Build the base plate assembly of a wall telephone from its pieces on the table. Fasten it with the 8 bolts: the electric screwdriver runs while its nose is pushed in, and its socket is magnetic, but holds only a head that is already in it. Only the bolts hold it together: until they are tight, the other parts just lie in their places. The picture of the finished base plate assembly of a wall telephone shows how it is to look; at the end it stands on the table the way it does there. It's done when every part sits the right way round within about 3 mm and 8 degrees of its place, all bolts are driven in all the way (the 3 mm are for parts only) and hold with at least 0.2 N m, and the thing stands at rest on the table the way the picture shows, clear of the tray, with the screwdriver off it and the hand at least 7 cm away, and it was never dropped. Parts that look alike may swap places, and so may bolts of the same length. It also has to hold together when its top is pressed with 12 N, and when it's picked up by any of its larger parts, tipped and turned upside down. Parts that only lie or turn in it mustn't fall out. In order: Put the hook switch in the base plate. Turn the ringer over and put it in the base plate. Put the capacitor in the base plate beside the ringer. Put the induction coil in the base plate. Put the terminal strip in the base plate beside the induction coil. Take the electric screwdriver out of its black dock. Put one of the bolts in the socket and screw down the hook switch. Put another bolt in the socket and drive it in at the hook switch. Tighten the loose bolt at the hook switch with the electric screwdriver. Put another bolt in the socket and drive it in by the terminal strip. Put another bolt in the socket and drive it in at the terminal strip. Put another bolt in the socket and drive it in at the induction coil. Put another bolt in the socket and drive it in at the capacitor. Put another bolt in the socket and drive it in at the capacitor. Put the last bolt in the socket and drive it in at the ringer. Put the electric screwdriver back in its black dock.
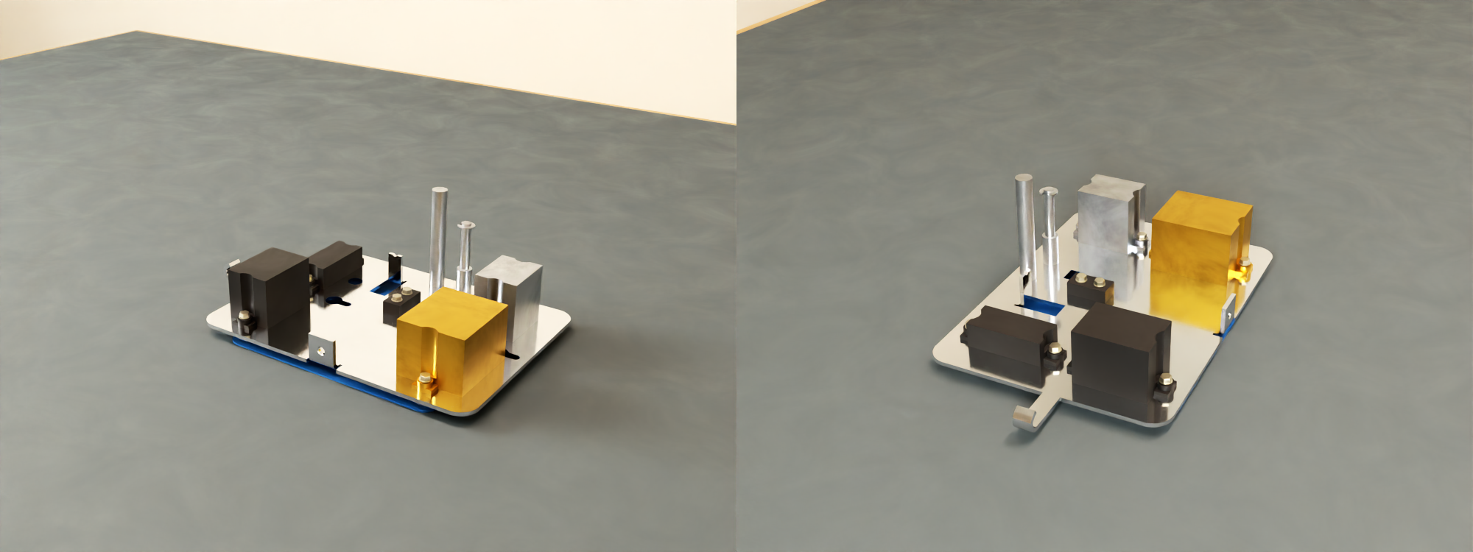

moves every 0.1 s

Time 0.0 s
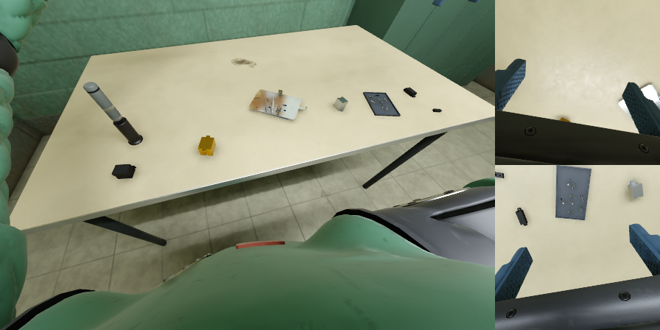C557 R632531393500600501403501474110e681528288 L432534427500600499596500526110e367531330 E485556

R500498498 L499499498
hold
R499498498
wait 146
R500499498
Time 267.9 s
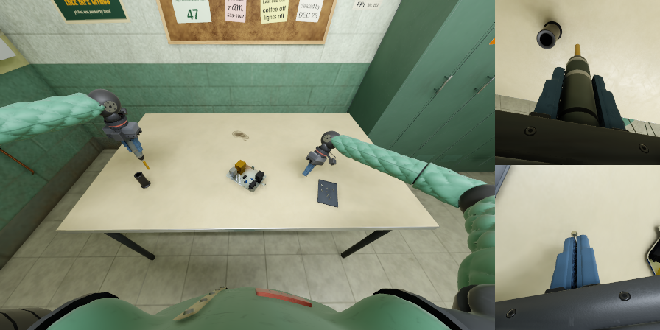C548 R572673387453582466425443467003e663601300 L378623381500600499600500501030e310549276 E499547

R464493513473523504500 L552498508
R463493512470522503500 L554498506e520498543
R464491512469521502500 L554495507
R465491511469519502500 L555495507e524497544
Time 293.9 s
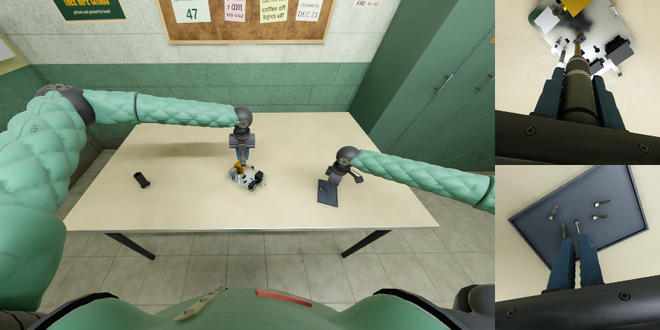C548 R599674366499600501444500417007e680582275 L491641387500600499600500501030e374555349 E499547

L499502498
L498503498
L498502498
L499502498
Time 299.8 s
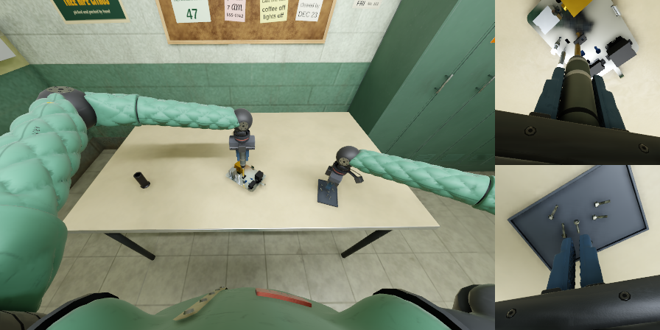C548 R599674366499600501444500417007e680582275 L491643387500600499600500501030e374556348 E499547

L499498500
L499500500
L499501499
L499501499
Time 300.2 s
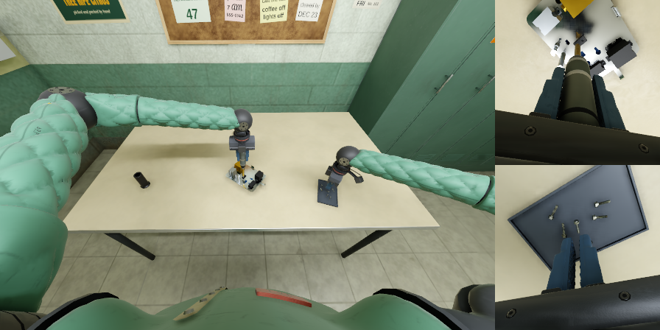C548 R599674366499600501444500417007e680582275 L491644387500600499600500501030e374557349 E499547

L499501499
L499500499
L499499498
L499499498
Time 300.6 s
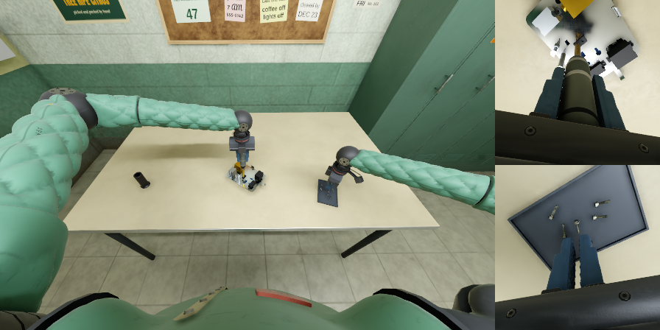C548 R599674366499600501444500417007e680582275 L491645387500600499600500501030e374557349 E499547

hold
L499499499
L499500499
L499501500
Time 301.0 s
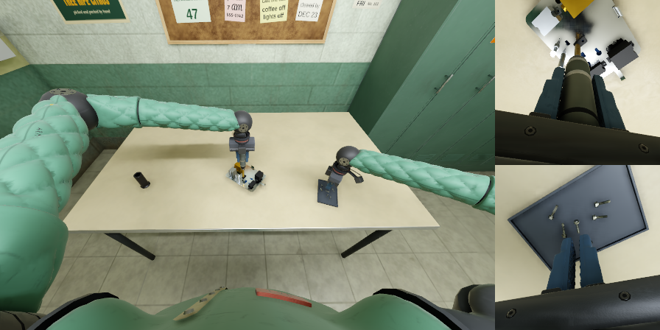C548 R599674366499600501444500417007e680582275 L491646387500600499600500501030e374558349 E499547

hold
L499500499
hold
hold
hold
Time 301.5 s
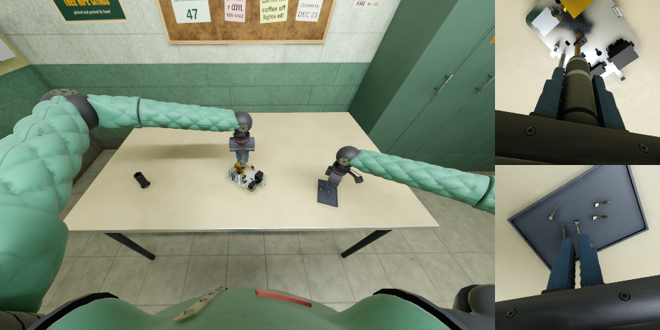C548 R599674366499600501444500417007e680582275 L491646387500600499600500501030e374558349 E499547

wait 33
L499502499
L499503499
hold
L499502499
